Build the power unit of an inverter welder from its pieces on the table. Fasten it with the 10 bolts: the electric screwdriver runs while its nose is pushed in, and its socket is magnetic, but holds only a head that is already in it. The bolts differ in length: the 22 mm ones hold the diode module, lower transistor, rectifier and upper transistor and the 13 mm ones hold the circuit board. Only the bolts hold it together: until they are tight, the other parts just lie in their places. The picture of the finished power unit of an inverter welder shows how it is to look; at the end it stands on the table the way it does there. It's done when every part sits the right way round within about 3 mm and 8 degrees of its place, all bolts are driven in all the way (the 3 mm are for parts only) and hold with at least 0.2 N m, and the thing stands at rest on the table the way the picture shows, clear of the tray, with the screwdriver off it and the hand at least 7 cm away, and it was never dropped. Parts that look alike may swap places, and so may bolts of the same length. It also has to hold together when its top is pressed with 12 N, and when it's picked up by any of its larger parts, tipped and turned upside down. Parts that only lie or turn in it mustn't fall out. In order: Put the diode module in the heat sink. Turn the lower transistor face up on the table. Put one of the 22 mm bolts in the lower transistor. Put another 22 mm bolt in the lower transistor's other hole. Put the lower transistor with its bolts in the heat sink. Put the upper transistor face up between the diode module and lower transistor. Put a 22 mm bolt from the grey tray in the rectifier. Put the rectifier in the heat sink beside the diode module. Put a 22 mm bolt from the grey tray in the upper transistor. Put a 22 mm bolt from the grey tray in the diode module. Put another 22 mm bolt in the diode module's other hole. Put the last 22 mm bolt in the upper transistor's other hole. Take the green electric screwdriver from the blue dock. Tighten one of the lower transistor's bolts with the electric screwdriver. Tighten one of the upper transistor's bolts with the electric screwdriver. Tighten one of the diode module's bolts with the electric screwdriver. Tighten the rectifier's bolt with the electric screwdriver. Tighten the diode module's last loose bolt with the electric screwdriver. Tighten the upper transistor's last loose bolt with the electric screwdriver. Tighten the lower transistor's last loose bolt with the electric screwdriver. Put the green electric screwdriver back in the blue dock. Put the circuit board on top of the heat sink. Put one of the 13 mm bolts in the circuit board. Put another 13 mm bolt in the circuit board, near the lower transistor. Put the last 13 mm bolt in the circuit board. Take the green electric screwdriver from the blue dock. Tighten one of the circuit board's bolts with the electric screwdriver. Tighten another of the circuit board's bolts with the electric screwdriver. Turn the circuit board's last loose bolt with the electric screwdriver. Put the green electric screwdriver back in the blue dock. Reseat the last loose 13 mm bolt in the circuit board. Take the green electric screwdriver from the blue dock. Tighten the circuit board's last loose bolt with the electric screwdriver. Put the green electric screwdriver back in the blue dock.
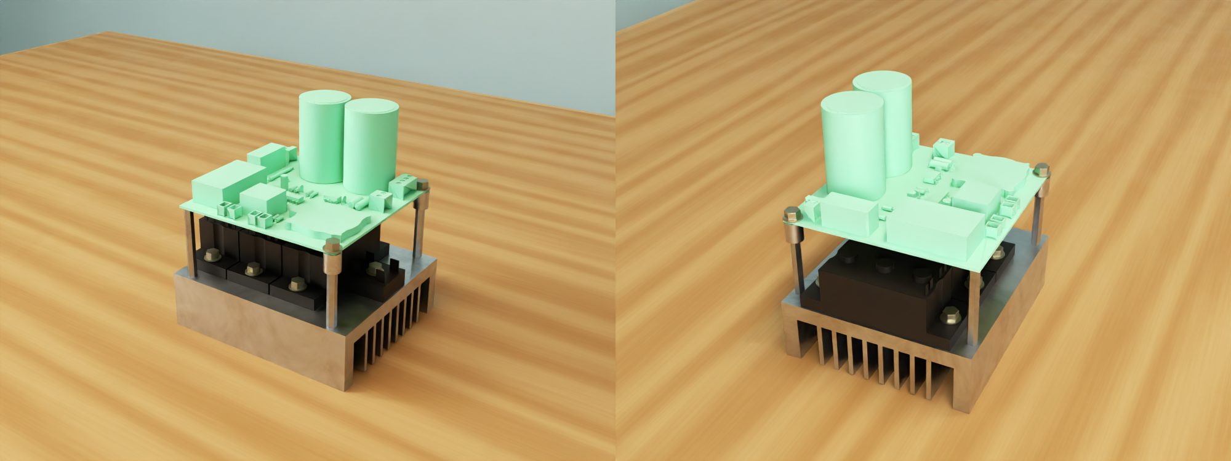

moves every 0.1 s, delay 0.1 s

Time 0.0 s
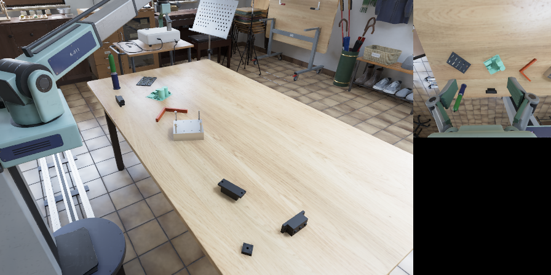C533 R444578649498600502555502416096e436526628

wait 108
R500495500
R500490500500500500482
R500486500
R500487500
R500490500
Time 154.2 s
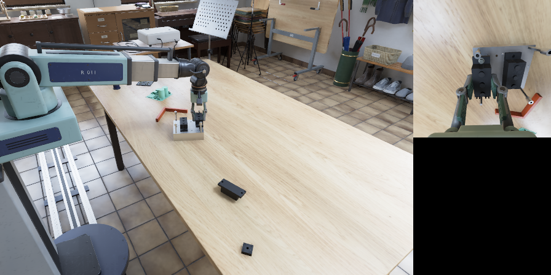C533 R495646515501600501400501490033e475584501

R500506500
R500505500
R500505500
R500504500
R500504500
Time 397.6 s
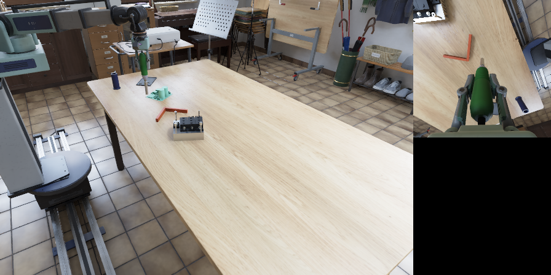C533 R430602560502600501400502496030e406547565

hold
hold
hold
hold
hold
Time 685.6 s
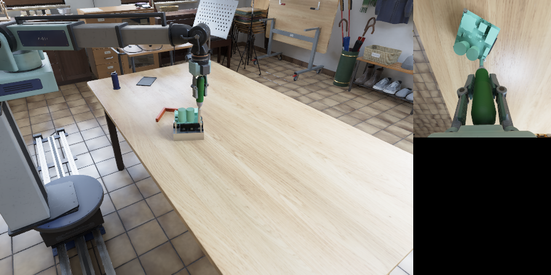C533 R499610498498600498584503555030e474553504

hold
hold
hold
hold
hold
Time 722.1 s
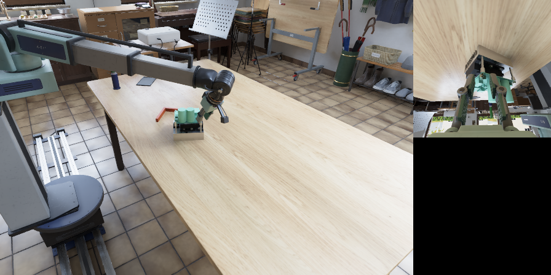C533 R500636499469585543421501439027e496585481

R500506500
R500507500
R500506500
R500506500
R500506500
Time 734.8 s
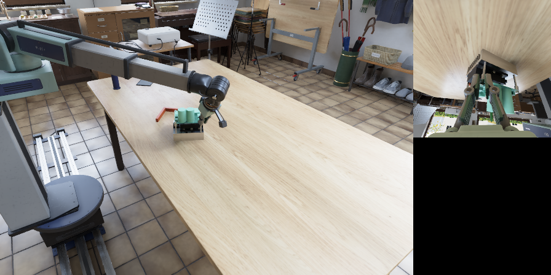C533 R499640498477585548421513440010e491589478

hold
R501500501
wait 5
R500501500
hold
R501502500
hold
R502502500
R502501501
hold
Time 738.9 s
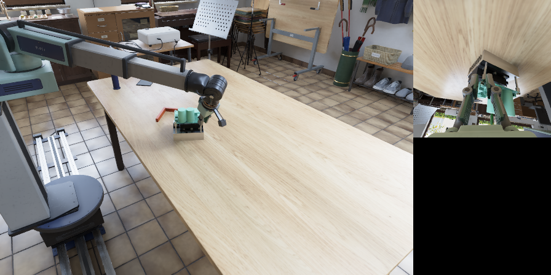C533 R500640499481585548421516441015e489588478

hold
hold
hold
hold
hold
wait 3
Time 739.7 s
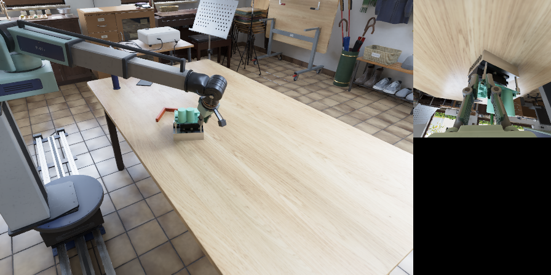C533 R500640499481585548421516441015e489588478

hold
hold
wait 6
R500500500500500501500
R500500500499500502500
R500500500499500503500
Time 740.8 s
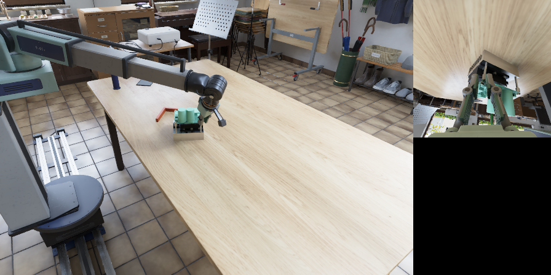C533 R500640499481585548421516441015e489588478

R500500500499500503500
R500501500499500503500
R500501500499499503500
R500501500499499504500
R500500500499500504500
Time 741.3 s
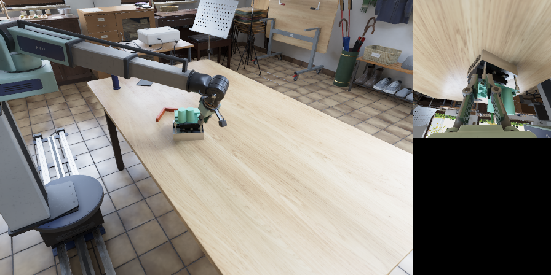C533 R500640499477585547420512441015e491588479

R500500500498500504500
R499500499498500503500
R500500499498500503500
R500500499499500503500
R500500500499500504500
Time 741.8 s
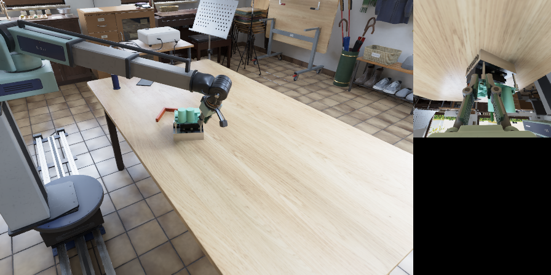C533 R500640498473585545420506440015e493588480

R500500500499500504500
hold
hold
hold
hold
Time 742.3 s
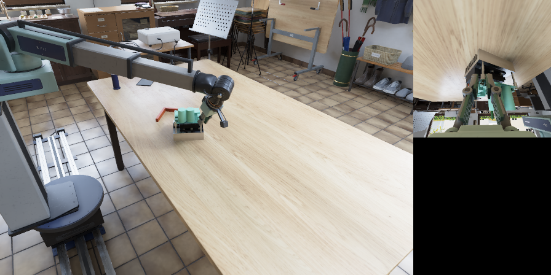C533 R500640498469584544420502440015e496589480

R500500500500500500493
hold
hold
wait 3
R500500500500500500497
R500500500500500500497
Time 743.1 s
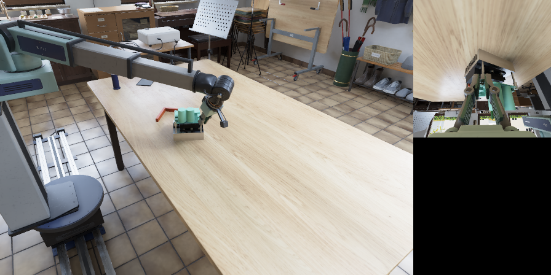C533 R500640498469584544420502440010e496589480

R500500500500500500497
hold
hold
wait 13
R500500500501500499500
R500500500502499497500
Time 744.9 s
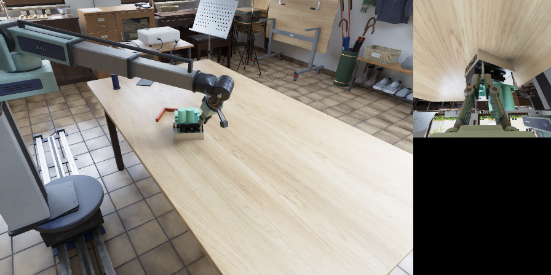C533 R500640498469584544420502440010e496589480

R499500500502500495500
R499500500502500495500
R499500500503500495500
R500500500503500495500
R500500500503500495500
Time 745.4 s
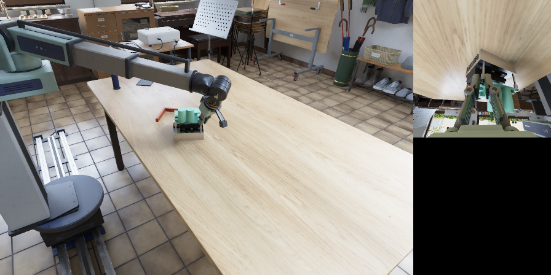C533 R499640498474584547421509440010e493588479

R500500500503500495500
R500500500503500495500
R500500500502500495500
hold
hold
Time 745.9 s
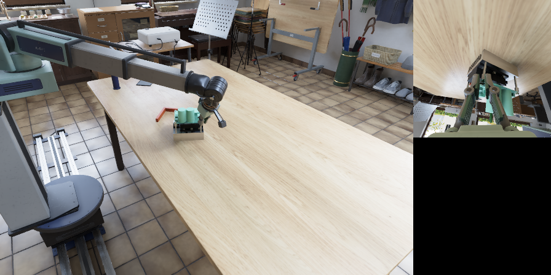C533 R499640498481584550421517441010e489588477

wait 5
R500500500
R499501499
R500501499
hold
R501502500
hold
R501501501
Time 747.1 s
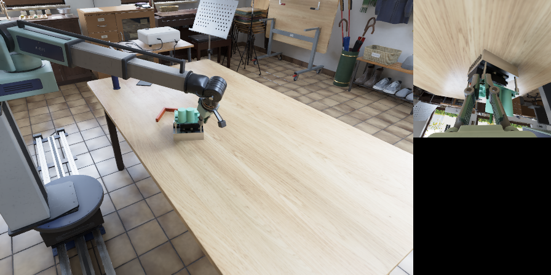C533 R499640498481584550422518441010e489588477

hold
R500501501
hold
R499501501
hold
R499501500
hold
R500501500
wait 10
R501500500
hold
hold
hold
R501500500500500500505
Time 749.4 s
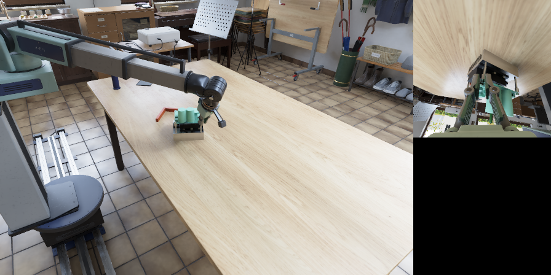C533 R499640498481584550422518441010e489588477

hold
hold
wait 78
R500500500500500500504
R500500500499500500500
R500500500498500501500
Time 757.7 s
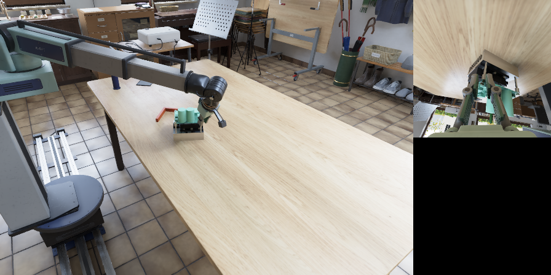C533 R500640498481584550422518441015e489588477

R500500501496500503500
R500500501495500504500
R500500501495500504500
R500500500494500504500
R500500500494500504500
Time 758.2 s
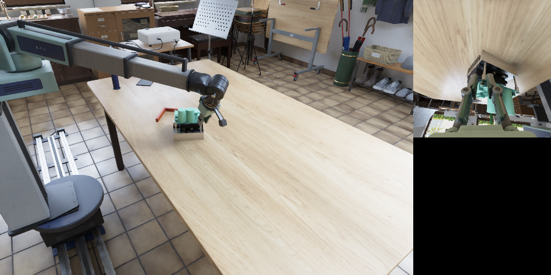C533 R500640498478586546421512440019e491588480

R500500500494500504500
R500500500495500504500
R500499500495500504500
R501499501495500504500
R501499501494499504500
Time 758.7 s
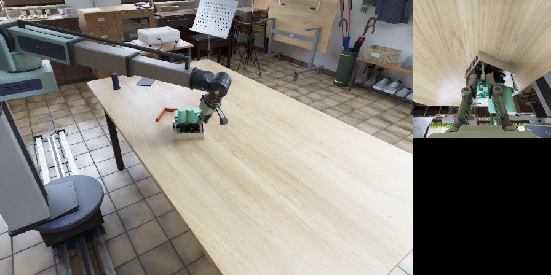C533 R500640498473588539421503439019e493587483

R500500501494499504500
R500500500494499504500
R500500500495500504500
R500499500495500504500
R500500500494500504500
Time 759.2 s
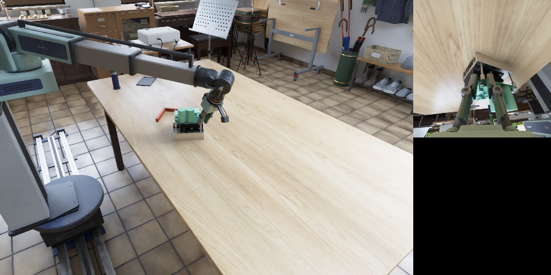C533 R500640499467589532421493439019e496586487

R500500500494499504500
R500500501494499504500
R500500501495499504500
R500499501495500504500
R500499500495500504500
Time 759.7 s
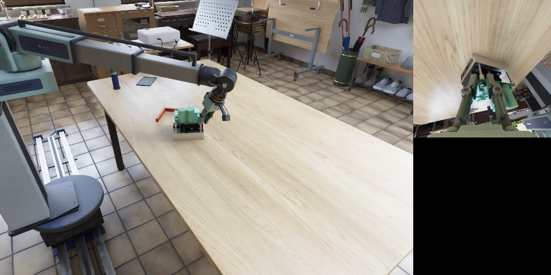C533 R500640499462589524422483439019e499586491

R500500500496500503500
R500500500
hold
hold
hold
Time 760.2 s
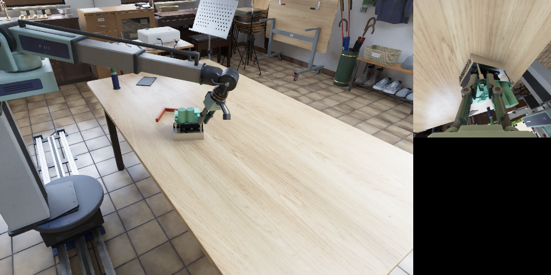C533 R500640499458589520423477440019e501586493

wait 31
R500500500500500500489
hold
hold
hold
hold
hold
R500500500500500500496
R500500500500500500504
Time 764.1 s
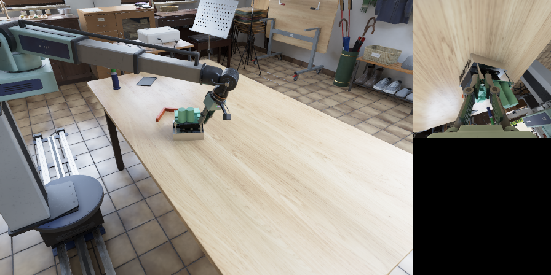C533 R500640499458589520423477440011e501586493

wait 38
R500500500501500499500
R500500499502500497500
R500500499504500495500
R499501499506500494500
R499501499507500492500
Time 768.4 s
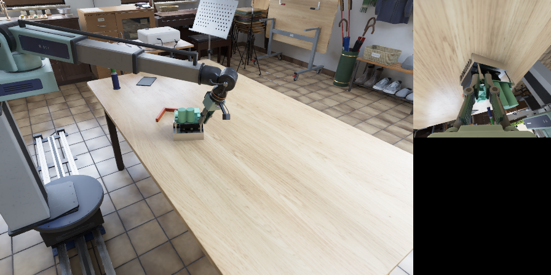C533 R500640499462590522422482439011e500586492

R499501499508500490500
R499501499509500489500
R499502499509500489500
R499502499508500490500
R499501499507500492500
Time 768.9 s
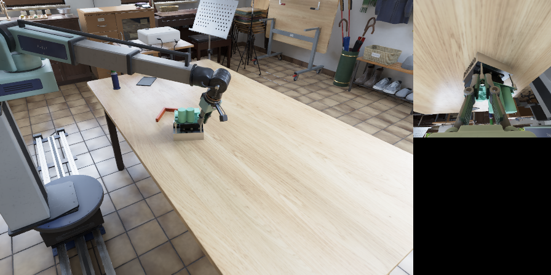C533 R499640498474591534421500438011e493585487

R500501499505500494500
R500501500503500496500
hold
hold
hold
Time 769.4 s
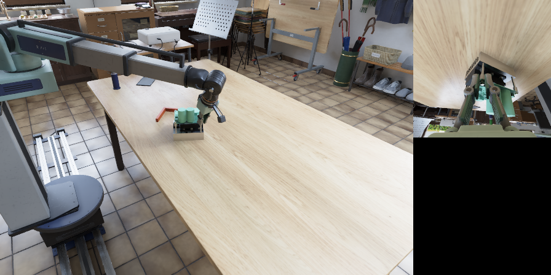C533 R499640498481590539422510439011e488585483

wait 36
R500500500
hold
hold
hold
hold
R500500500500500499514
R500500500500500499504
hold
hold
hold
hold
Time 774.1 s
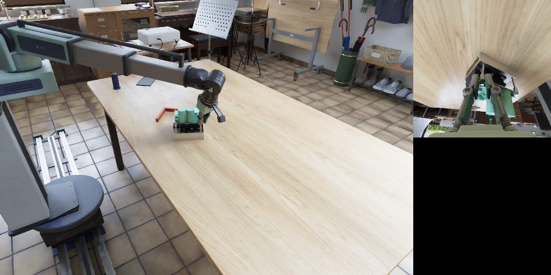C533 R499640498482590539422510439015e488585483

hold
hold
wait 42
R500493498
R501482495
R499467495
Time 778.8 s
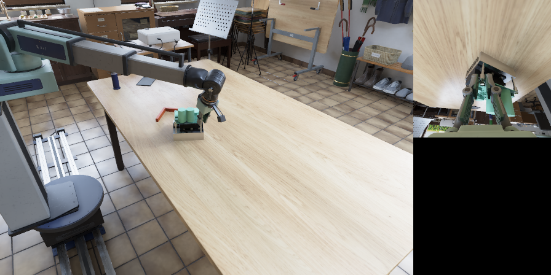C533 R499639498482590539422510439015e487585483

R496454500
R492446505
R490441509500500500533
R488441511
R487441513
